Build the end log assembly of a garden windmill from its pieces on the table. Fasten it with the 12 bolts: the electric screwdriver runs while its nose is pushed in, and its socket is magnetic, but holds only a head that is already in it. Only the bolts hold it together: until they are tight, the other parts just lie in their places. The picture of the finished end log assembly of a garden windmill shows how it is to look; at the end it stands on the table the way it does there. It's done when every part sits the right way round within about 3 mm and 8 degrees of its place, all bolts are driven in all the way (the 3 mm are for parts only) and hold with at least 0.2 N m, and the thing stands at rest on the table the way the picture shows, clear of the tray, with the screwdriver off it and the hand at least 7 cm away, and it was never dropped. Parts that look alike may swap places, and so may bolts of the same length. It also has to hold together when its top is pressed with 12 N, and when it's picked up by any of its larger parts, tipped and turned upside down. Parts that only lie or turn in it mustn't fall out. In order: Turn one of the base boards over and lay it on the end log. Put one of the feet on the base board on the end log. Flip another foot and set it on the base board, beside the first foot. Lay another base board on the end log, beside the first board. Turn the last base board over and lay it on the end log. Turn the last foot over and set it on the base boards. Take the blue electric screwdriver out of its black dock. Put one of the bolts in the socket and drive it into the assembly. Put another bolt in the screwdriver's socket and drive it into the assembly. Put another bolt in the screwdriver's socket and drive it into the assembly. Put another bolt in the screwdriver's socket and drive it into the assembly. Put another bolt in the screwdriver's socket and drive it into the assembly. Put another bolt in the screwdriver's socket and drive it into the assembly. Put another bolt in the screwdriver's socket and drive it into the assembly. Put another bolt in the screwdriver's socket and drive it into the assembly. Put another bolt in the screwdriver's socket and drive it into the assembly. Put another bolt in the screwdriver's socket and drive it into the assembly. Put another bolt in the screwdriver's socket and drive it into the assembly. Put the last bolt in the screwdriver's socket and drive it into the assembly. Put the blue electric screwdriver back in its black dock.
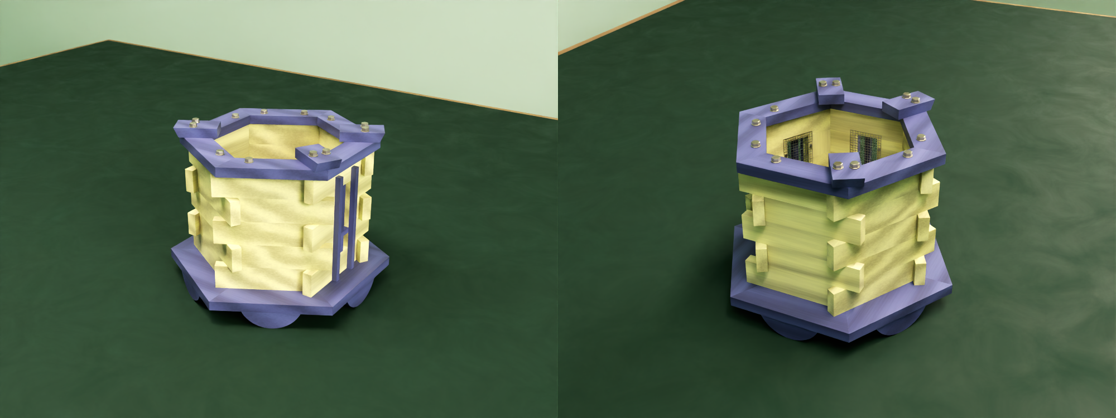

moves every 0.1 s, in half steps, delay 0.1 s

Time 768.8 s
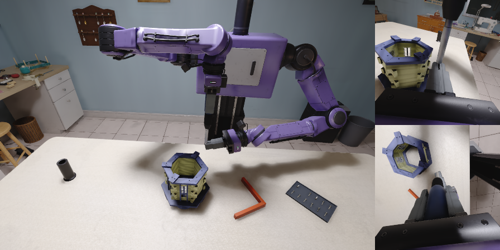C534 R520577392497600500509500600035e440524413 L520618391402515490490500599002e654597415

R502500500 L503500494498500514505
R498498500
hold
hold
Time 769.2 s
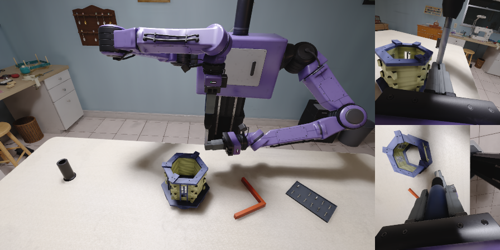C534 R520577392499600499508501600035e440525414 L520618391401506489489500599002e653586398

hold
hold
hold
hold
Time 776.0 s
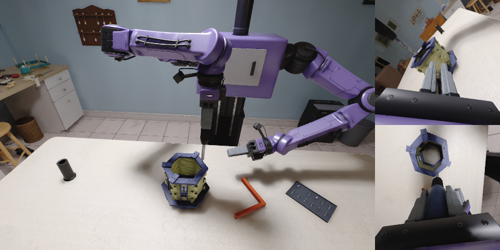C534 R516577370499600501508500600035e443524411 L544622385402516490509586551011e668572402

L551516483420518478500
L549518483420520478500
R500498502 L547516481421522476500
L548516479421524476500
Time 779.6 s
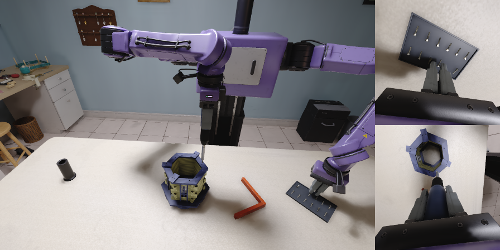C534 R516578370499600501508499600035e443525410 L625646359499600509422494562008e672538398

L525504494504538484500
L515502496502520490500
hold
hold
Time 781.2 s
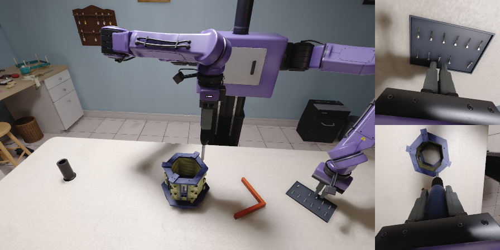C534 R516578370499600501508500600035e443525410 L629647358510599509437499577008e669537394

hold
hold
hold
hold
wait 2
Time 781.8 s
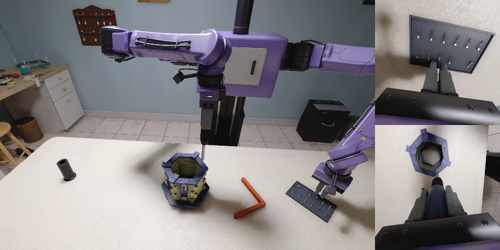C534 R516578370499600501508500600035e443525410 L629647358510599509437499577008e669537394

hold
hold
hold
hold
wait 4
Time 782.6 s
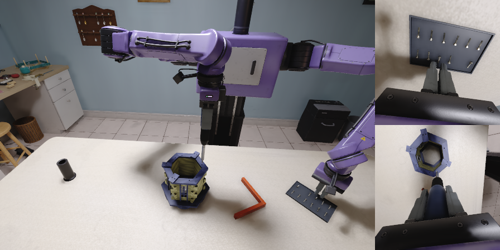C534 R516578370499600501508500600035e443525410 L629647358510599509437499577008e669537394

hold
hold
hold
hold
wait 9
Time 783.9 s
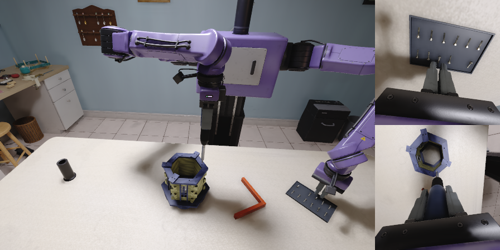C534 R516578370499600501508500600035e443525410 L629647358510599509437499577008e669537394

hold
hold
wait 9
R500498498 L498506502
R499502496 L498512502
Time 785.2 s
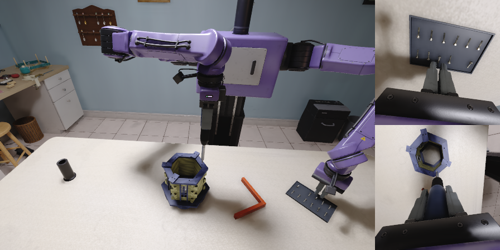C534 R516578370499600501508500600035e443525410 L629647358510599509437499577008e669537394

R499504494 L498518502
R499508494 L500518500
R501508496 L500518498
R502508498 L500516498
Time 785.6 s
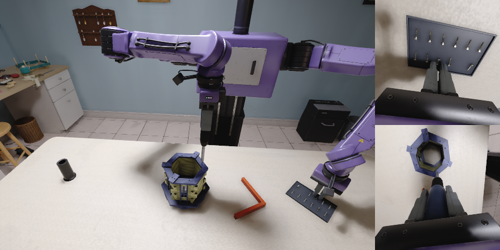C534 R516579369499600501508499600035e443526410 L629650358510599510437499577008e668538393

R502506500 L500512498
R502506502
R500506502500500500500
L500502500
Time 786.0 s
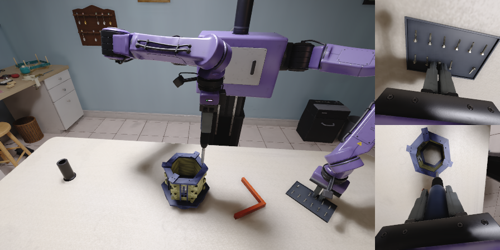C534 R516580369498600501508499600035e443526409 L629652357510599510437499577008e667538391

hold
hold
hold
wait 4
L500502500500500500497
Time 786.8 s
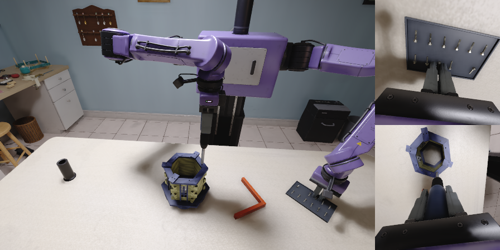C534 R516581369498600501508500600035e443527410 L629652357511599510437499577008e667538391

hold
R502500500 L500502502500500500497
R502504498
R502506498
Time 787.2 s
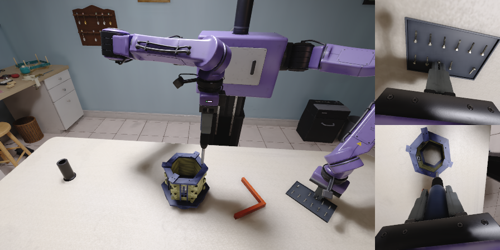C534 R516581369498600501508500600035e443527410 L628652357511599509437499578002e666538391

R500508498 L500502502500500500505
R500508500
hold
R502508500 L500500500
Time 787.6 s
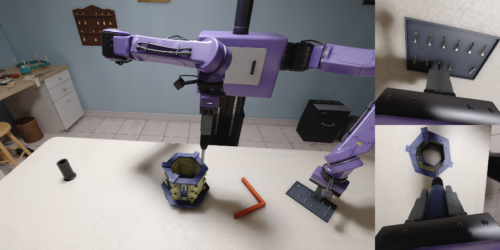C534 R516582369498600501508499600035e443527409 L628652357511599509437500578002e666538391

L500498500
L500492500
L500482502
L500474502
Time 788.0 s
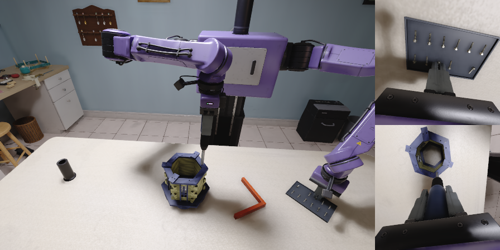C534 R516582369497600501508499600035e443527409 L628651357511599509437499578002e667538391

L500474502
L502480502
R502506500
hold
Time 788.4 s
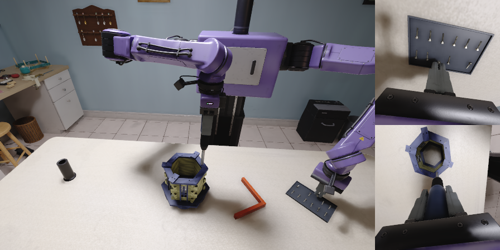C534 R516582369498600501508500600035e443527409 L628647358510599509437500577002e668536393

hold
hold
R500506500
hold
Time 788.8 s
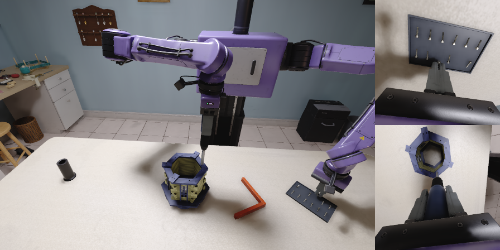C534 R516582369497600501508500600035e444527409 L629647358511599509437499578002e668536394

hold
hold
hold
hold
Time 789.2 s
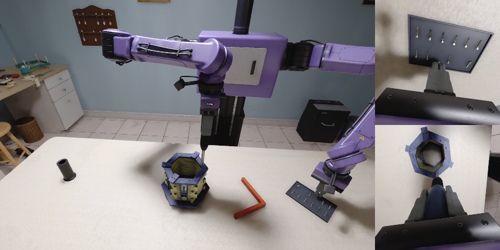C534 R516583369497600501508500600035e443527409 L629647358511599509437499578002e668536394

hold
hold
R500506500
R500508500
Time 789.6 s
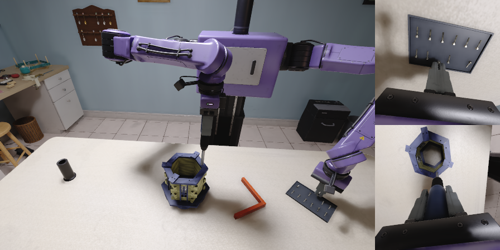C534 R516583369497600501508500600035e443527409 L629647358511599509437499578002e668536394

hold
hold
hold
hold
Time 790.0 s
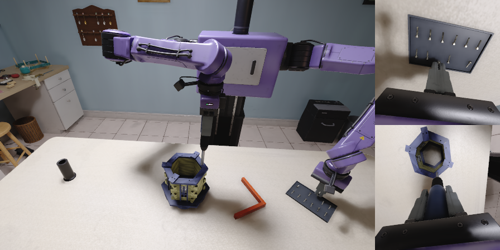C534 R516583369498600501508500600035e443527409 L629647358511599509437499578002e668536394

hold
hold
hold
hold
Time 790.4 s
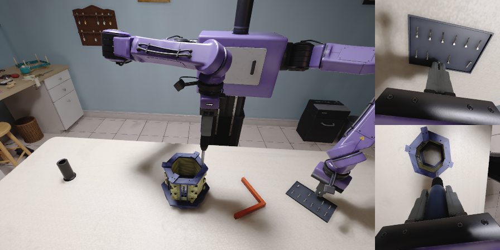C534 R516583369498600501508499600035e443527409 L629647358511599509437499578002e668536394

hold
hold
hold
L498498498500498500500
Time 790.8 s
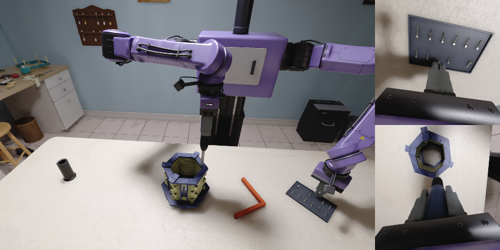C534 R516583369498600501508500600035e443527409 L629647358511599509437499578002e668536394

L490492498502490502500
L480484497502476502500
L464472501503456505500
L449462500505438507500e493486495
